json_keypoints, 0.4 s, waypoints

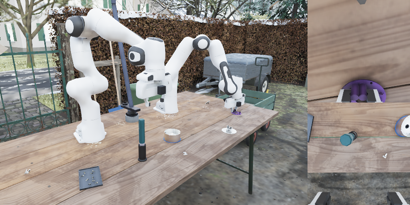R 529 -269 1084, 0 0 -100, 0 100 0, 80. L 457 702 783, 0 0 -100, 22 98 0, 21. Camera 1232 -954 1387, -69 66 -30, 69 72 0
{"right": {"points": [529.2, -269.8, 1203.9, 528.7, -319.3, 1083.7, 529.1, -219.3, 1084.2]}, "left": {"points": [456.5, 701.6, 902.8, 461.2, 721.5, 782.8, 452.5, 681.9, 782.8]}}

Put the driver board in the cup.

{"right": {"points": [529.1, -270.0, 1204.0, 528.6, -319.4, 1083.8, 529.0, -219.4, 1084.2]}, "left": {"points": [458.1, 691.6, 927.0, 461.2, 701.3, 807.0, 455.9, 682.0, 807.0]}}
